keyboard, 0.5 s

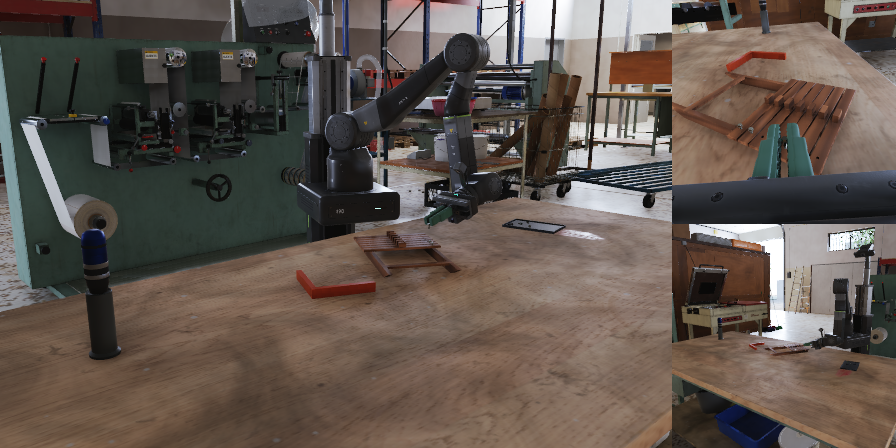R 236 353 1541, -73 27 -62, -65 -1 76, 6. Base. Camera 420, 0 23 97, 100 1 0

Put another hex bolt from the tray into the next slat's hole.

> a5 f9 s4 q1 x6
